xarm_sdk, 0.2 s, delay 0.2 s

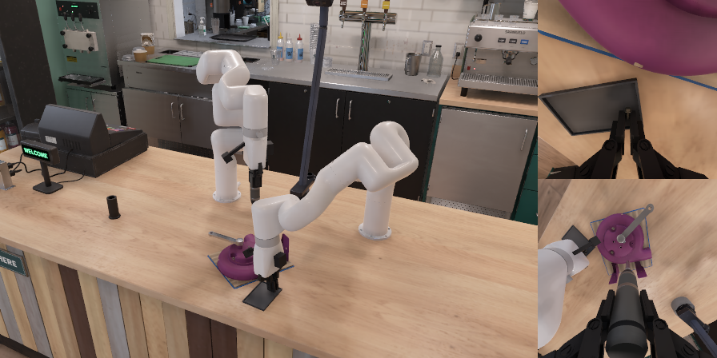R 405 -12 314, 2 0 -100, -73 -68 -1, 32. L 545 117 31, 4 13 -99, -96 27 0, 7. Camera 1584 590 962, -81 -38 -44, -43 90 0
right.set_servo_cartesian([405.3, -12.0, 313.6, -179.5, -0.8, -46.9])
right.set_gripper_position(307)
left.set_servo_cartesian([545.4, 116.9, 31.0, 180.0, 7.7, -105.9])
left.set_gripper_position(64)

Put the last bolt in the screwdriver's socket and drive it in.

right.set_servo_cartesian([405.3, -12.1, 314.7, -179.5, -0.9, -46.9])
right.set_gripper_position(5)
left.set_servo_cartesian([544.5, 117.0, 30.1, 179.9, 7.7, -106.0])
left.set_gripper_position(0)
